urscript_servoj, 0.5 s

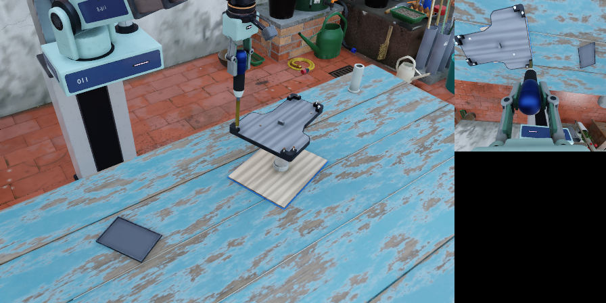R joints -21 111 96 96 1 -112 11, 615 216 396, -3 0 -100, 18 -98 0, 34. Torso joints 665. Base. Camera 1347 -303 878, -64 42 -65, 55 83 0
servoj([-0.3601, 1.9294, 0.096, 0.096, 0.0120, -1.9544, 0.1847])
rq_move(165)
set_torso([0.665])
set_base([0.000, 0.000, 0.0000])

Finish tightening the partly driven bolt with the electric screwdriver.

servoj([-0.3609, 1.9272, 0.094, 0.094, 0.0120, -1.9520, 0.1854])
rq_move(255)
